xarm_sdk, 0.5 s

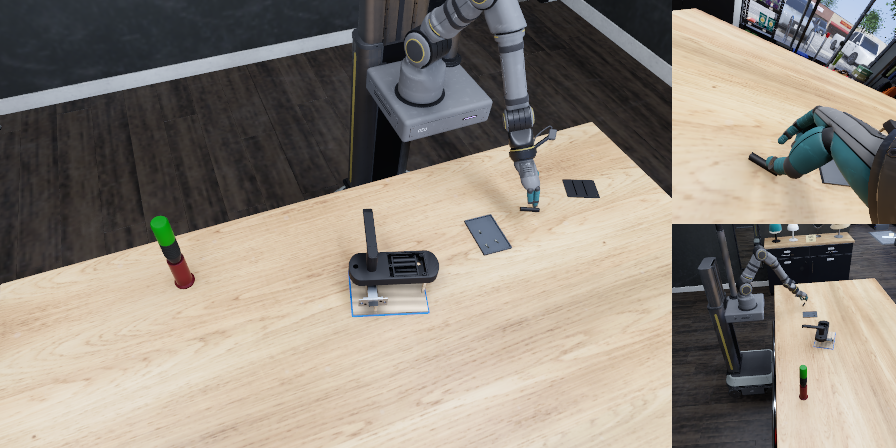R 506 114 813, 16 30 -94, 89 -45 0, 13, tips 13 21 104, 13 57 105, 5 36 62. Base. Camera 1122 -670 1789, -58 22 -79, 35 94 0
arm.set_servo_cartesian([506.3, 114.2, 813.3, 179.7, -19.7, 63.2])
arm.set_gripper_position(136)
arm.move_thumb(12.9, 21.3, 104.0)
arm.move_index(12.9, 57.1, 105.1)
arm.move_middle(4.9, 36.5, 62.0)
base.move(0.0, 0.0, 0.0)

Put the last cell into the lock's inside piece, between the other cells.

arm.set_servo_cartesian([505.3, 117.1, 811.7, 180.0, -18.9, 64.7])
arm.move_thumb(13.0, 21.0, 104.0)
arm.move_index(12.7, 57.3, 105.1)
arm.move_middle(5.3, 36.5, 61.4)
base.move(0.0, 0.2, 0.0)
